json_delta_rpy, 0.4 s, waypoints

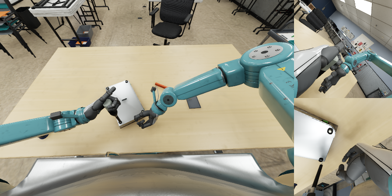R 302 54 864, -21 94 -28, -26 -33 -91, 4, tips 18 33 106, 18 60 108, 7 44 74. L 304 92 1021, -33 -94 8, -94 34 2, 0, tips 66 -95 80, 22 -39 75, 5 -37 73. Base. Head -1 58. Camera 131 -1 1368, 53 -1 -85, -2 -100 0

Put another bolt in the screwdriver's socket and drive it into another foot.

{"right": {"position": {"x": -0.1, "y": 0.0, "z": 0.0}, "thumb": {"thumb_x": 0.0, "thumb_y": -1.0, "thumb_z": 0.1}, "index": {"index_x": 0.1, "index_y": 0.6, "index_z": -0.1}, "middle": {"middle_x": 0.0, "middle_y": 0.1, "middle_z": 0.2}}, "left": {"position": {"x": 3.6, "y": 4.5, "z": -3.1}, "rotation": {"roll": 0.3, "pitch": -0.1, "yaw": 0.0}, "thumb": {"thumb_x": -1.7, "thumb_y": -1.0, "thumb_z": 0.0}, "index": {"index_x": 0.5, "index_y": -1.3, "index_z": -6.7}, "middle": {"middle_x": 0.1, "middle_y": -2.4, "middle_z": -6.7}}}
